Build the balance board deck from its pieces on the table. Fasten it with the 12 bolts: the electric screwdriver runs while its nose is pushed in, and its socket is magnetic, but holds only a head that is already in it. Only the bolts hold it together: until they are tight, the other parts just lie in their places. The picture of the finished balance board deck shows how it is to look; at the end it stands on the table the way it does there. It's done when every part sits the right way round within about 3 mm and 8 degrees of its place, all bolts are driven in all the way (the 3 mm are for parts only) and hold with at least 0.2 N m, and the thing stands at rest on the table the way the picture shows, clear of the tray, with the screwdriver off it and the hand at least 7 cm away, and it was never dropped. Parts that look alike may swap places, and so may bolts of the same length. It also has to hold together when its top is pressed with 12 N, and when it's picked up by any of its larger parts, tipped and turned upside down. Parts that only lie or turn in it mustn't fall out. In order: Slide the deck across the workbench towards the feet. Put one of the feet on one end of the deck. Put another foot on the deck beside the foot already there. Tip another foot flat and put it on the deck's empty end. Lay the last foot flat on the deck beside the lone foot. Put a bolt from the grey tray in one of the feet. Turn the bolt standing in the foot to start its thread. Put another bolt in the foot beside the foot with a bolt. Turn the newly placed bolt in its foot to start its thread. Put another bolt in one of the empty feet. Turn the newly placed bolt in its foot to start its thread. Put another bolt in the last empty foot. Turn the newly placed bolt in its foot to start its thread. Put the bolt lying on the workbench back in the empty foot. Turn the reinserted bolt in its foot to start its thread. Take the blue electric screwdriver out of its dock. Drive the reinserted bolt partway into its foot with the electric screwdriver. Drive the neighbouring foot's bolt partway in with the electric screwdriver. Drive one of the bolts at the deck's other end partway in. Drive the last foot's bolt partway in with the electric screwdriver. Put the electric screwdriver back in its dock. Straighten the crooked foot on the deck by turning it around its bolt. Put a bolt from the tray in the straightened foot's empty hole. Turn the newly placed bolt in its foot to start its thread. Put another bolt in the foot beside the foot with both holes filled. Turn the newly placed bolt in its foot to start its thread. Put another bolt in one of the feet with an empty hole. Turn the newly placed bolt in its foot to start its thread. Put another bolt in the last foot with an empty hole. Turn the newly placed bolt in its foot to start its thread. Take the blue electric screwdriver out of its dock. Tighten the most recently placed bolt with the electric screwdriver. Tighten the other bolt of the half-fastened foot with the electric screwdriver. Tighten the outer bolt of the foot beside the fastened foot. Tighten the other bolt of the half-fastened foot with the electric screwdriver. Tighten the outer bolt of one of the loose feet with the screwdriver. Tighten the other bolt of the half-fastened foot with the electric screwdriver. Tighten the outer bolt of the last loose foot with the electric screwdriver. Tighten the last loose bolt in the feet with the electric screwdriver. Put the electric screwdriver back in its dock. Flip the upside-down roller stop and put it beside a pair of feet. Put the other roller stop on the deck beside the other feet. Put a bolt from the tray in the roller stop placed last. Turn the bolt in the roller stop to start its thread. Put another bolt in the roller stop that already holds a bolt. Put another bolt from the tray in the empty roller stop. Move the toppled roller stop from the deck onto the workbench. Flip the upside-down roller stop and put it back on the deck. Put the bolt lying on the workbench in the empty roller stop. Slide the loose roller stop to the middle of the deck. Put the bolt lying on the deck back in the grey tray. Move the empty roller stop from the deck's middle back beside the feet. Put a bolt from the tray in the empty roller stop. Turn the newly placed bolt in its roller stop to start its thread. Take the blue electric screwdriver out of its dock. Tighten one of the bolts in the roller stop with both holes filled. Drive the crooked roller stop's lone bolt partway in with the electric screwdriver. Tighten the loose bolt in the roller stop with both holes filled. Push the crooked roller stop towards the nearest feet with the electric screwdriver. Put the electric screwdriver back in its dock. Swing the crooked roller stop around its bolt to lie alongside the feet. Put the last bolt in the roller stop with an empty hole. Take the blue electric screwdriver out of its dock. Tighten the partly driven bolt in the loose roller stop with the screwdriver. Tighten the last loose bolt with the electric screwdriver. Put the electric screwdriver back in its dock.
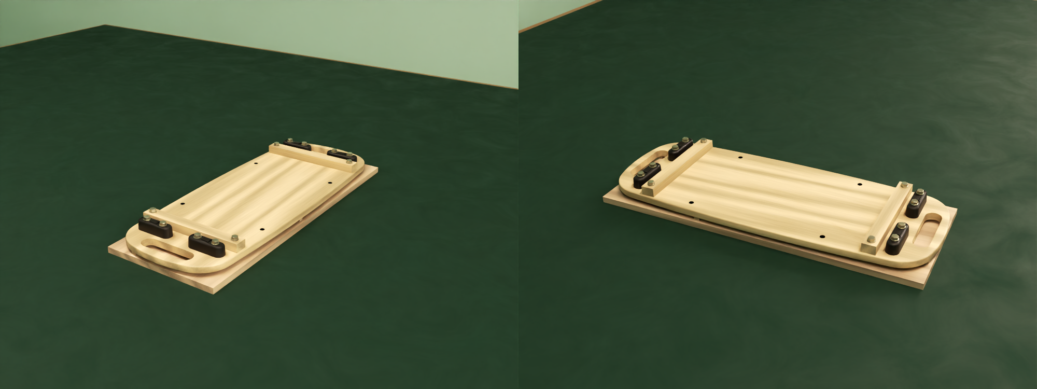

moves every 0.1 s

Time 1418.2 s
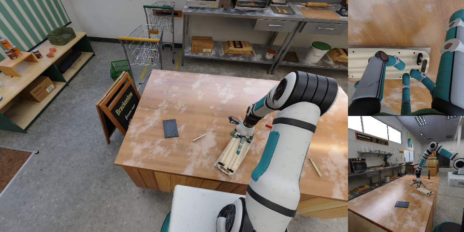C551 R601708375500600500600500496018t500483633i612464630m510514632r490514633l388463629e579563319

R449498516501499501500
R448498515500498501500
R448499515500498500500
R449500516
R449500517500498501500
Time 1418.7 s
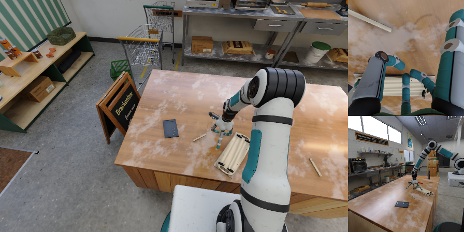C551 R573708384501600500600499498018t500483633i612464630m510514632r490514633l388463629e564563324

R448500517
R447500517501499501500
R448500516501499501500
R449500515500498500500
R450500516500498500500
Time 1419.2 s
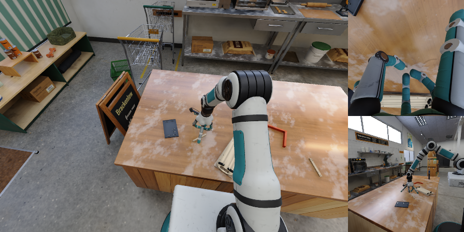C551 R544708393501600499600499501018t500483633i612464630m510514632r490514633l388463629e549566328

R451501516
R452500517501499501500
R451500515501498501500
R450498515500498501500
R449498516500498501500
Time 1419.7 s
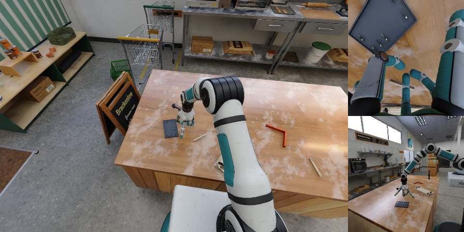C551 R520708401500600500600500504018t500483633i612464630m510514632r490514633l388463629e535574330

R448500516
R449502515501499500500
R454505514501499500500
R460507512500499501500
R469509510
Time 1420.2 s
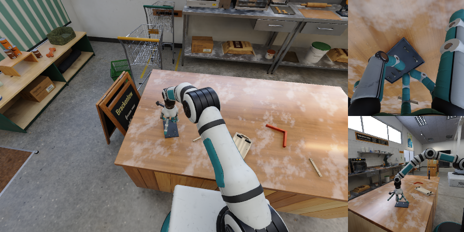C551 R492711410500600499600500506018t500483633i612464630m510514632r490514633l388463629e522587333

R477510508
R485507505
R492504502
R497501500
hold
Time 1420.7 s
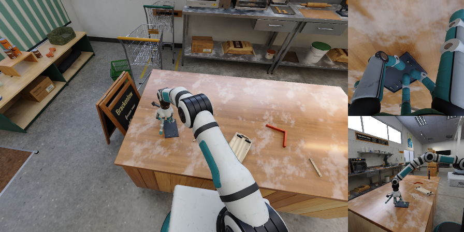C551 R486715412500600500600500506018t500483633i612464630m510514632r490514633l388463629e518595334

R500498499
hold
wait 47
R501503501503499502500
R501511504506499504500
R501514503506499504500
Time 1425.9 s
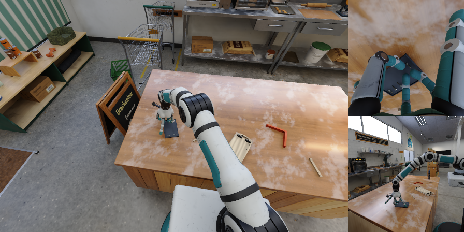C551 R486716413498600503600502507018t500483633i612464630m510514632r490514633l388463629e519595334

R500511501503500503500
R500507499
R501506499
R501505498
hold
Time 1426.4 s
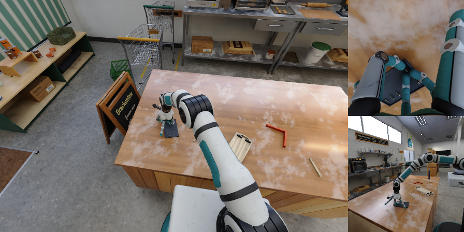C551 R485721414494600507600505507017t500483632i612464630m509513632r490514633l388463629e519597335

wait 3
Rm501501501
Rt500503500m499498501r502497500
Rt500505500m498497501r503496500
Rr503496500
Rt500504500m498497501r503496500
R501498498t500501499m499500500r501498498l501500501
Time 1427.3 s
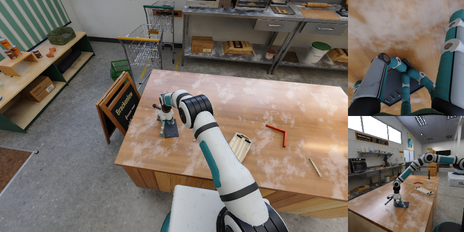C551 R485722414494600507600505507008t500488632i612464630m508509631r492510633l388463629e519597335

R501495498t500501499i497501503m499500500r502498498l505502504
R501492499i495502504l506502505
R501490499t500502499i494502505m498499499r502498498l506502505
R502491499i495501504l506502505
R501495499i494502505l506502505
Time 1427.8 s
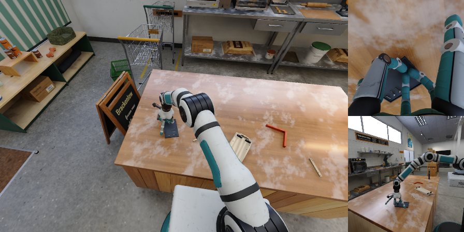C551 R486718414494600506600505507006t500490631i607465635m508509632r493509632l394466635e519594334

Ri494502504l506502504
Ri496501503r503498499
hold
Ri497501502l503501502
R501500499i498501501
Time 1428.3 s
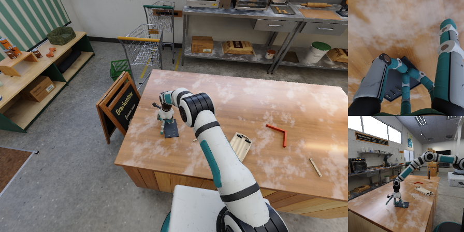C551 R486718414494600506600505507005t500490631i602467638m508509632r493508632l400468639e519594334

R501503499
R501505499i499501501
R501506499t500501500i498501501m497499498r502499498
R501504499
R501503498501500500500
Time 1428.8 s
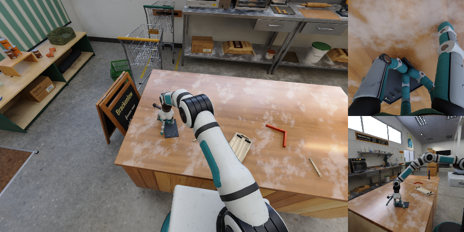C551 R486720414494600506600506507005t500490631i598468641m508509632r493508632l401468640e519597335

Ri501500500m499500499r501499499l501500501
Rt500499500m500500501r500499500l501500500
Rm501501500r500501500
Rt500498500
Rt500498500m501502500r499502500
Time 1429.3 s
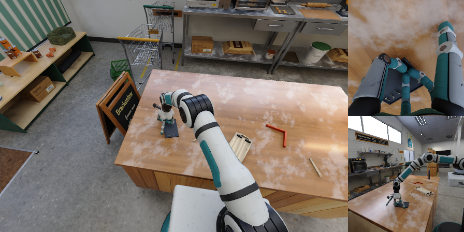C551 R486721414494600506600506507007t500489631i599468641m509509632r493509632l401468639e519597335

Rt500498500m501502500l501501501
Rt500495500i501499499m503504500r497504500
Rt500494500i507497494m503505500r496505500l493498496
Rt500494501i509497493r497505500l490497494
Ri511497492l490497493
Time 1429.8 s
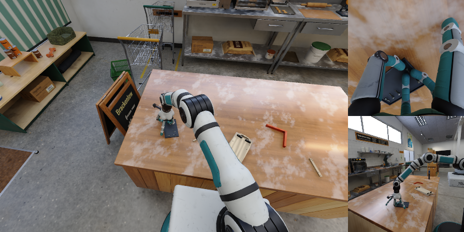C551 R486721414494600506600506507019t500483632i603466637m511514632r489514632l395466636e519597335

Ri509497493l489497490
Rm500501501
R500496499i503499497m499501501l496498496
R500491499
R500486500
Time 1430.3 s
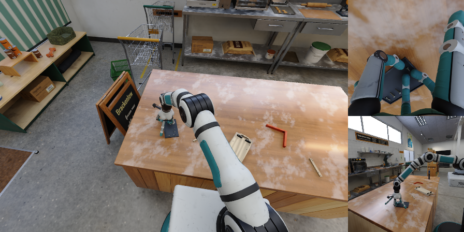C551 R485719414494600507600505507022t500481632i611464631m511516633r489515632l387463629e519595334

R501485500i502499498l500500499
R501488499i503499497
hold
Rl496499497
Rl496499496
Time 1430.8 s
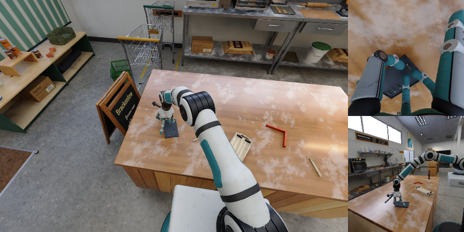C551 R485716414494600507600505507022t500481632i612464630m511516633r489515632l389464631e520592333

hold
Rl499500499
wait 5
R501498499
R503492496
R505483493i501500499m500499500
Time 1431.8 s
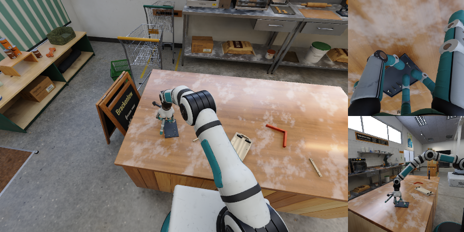C551 R486715413494600507600505507022t500481632i612464630m511516633r489515632l387463629e520591333

R508481489500492499500t500501500m500499499r500499500
R510484487501482499500t500505497i499500500m497495497r503496497l503501503
R509490488501471498500t500511493i498501502m494491493r506492494l506502505
R507494491501462497500t500514489i495501504m492489490r509489490l506502505
R506498493501457496500t500497503i499500501m501502502r499502502l501500501
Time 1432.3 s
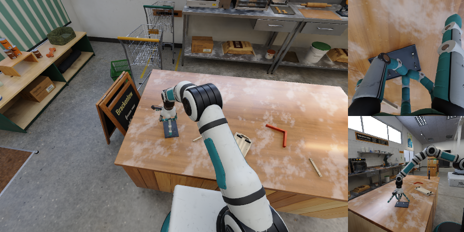C551 R490708408495600506585501553001t500493624i607465635m506507626r494507627l392465634e522581330

R506499495501456497500i504498496r497505505l495498496
R505499494500456497500i506498494
R505498494501456497500i504499496
R505498494501455497500i504499496
R505499494501455497500i502499498
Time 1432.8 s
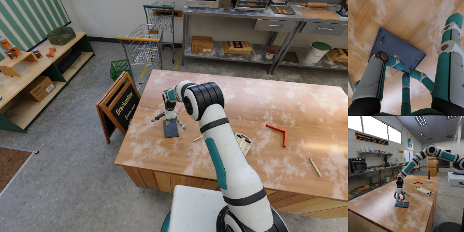C551 R493708405497600504517497598017t500483632i609465633m509513632r490514633l388463630e522580330

R505499494500456498500
R505498494500456498500
R505498494500456498500i504499496
R505499493500456498500
R506499493500456498500
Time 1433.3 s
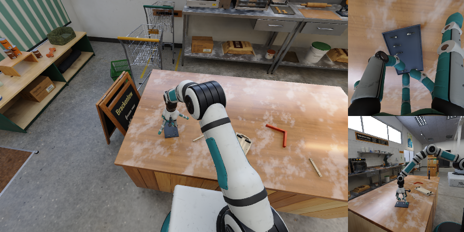C551 R495708402498600502439497579017t500483632i609464633m510513632r490514633l388463630e523578329

R506499494500456498500i503499498
R506499494500456499500
R505499493500456499500i504499496
R505499493500457499500
R505501493499460499500i502500498
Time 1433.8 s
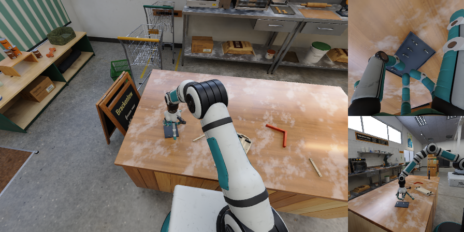C551 R498708399499600501400499510017t500483632i613463629m510513632r490514633l388463630e524576328

R507508491499472499500
R509514488500486499500
R509514489500494500500
R506509493
R503504496
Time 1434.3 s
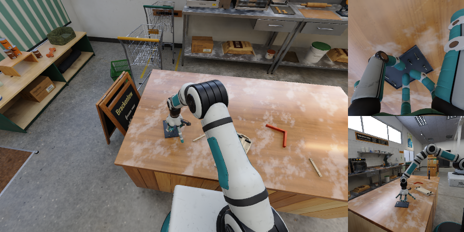C551 R501714395500600500401500488017t500483632i613464629m510513632r490514633l388463630e524577329

R502501498
hold
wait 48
R500500498
R501506495501502497500
R501513492501505495500
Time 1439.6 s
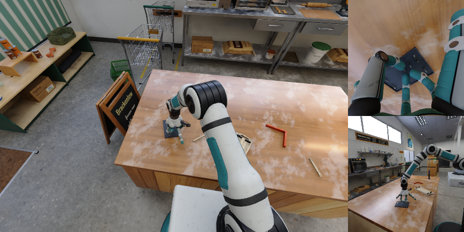C551 R501717394503600500400503491017t500483632i613464629m510513632r490514633l388463630e524578329

R500513494
R500509497500502498500
R501506498
R500506498
R500503499
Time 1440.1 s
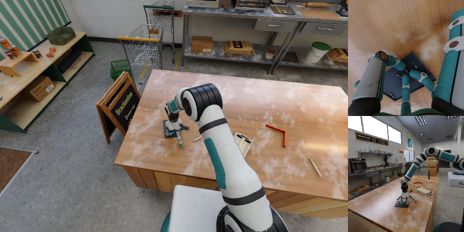C551 R501722393506600500400506494017t500484632i613464629m510513632r490514633l388463630e522582330

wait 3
Rt500499501
Rt500500501r501499500
Rt500504501m498497501r503496500
hold
Rt500504500m497496500r503496500
Rt500501499m499499499r501499499
R501497499t500503498i497501503m498498498r502498498l502501501
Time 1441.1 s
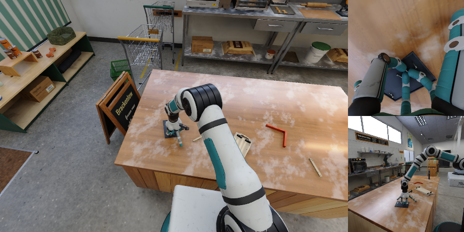C551 R501722393506600500400506494008t500488632i613464629m507510633r493509633l388463630e522582330

R501493499i495501504l504502504
R501491499i494502505l505502505
R501491499i494502505m498498499l504501503
R501493499i495502504
Ri495501504l502501502
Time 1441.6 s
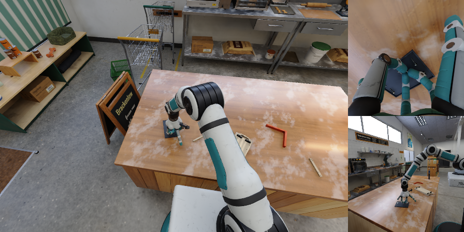C551 R501719393506600500400506494006t500490631i606466635m507509632r493509632l395466636e522579329

Ri494501504l504501503
Ri495501504
Ri495502504l502501501
Rl501500501
R503492497i498501501m498500499l501501501
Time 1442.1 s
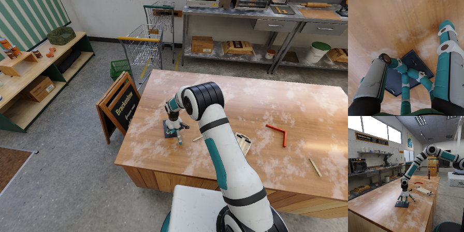C551 R501718393506600500400506494005t500490631i599468640m507509632r493509632l398467638e522579329

R506482495t500500501i500500499
R512473491500501500500i501499499l498499498
R519470486500502500500i503499498
R528475480499507498500l498499498
R535485475497515495500i502499499l501500500
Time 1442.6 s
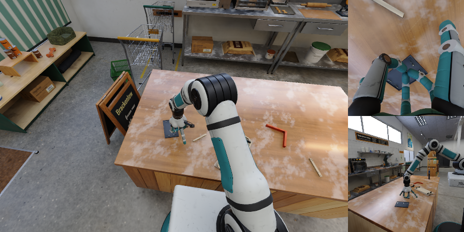C551 R510706387507600500400507499006t500490632i600467639m507509632r493509632l397466637e527567324

R540494471496520493500i502499499
R542498469495522491500r503500500
R544499468495521489500i501500499l499500500
R544499468494520486500
R544499468491518483500m499499499r501499499
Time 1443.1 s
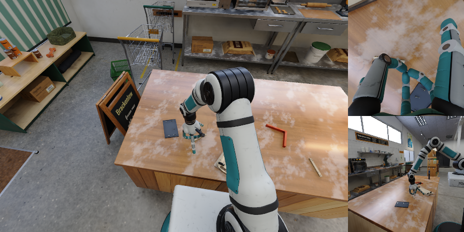C551 R532705371522597486410525535006t500490632i602467638m507509632r493509632l397466637e534561322

R543500469489515479500i501500499
R543501469487513476500l499500499
R544501470486512474500
R543501471487509475500
R541501471490507479500l500500499
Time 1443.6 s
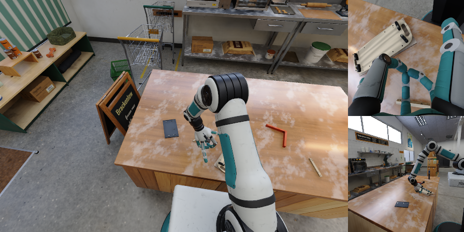C551 R556705354552575458439566543005t500490632i603467637m507509632r493508632l396466637e535570328

R535501474493504486500
R528501478497501493500
R520501484499500497500
R513500490
R507500495l500500501
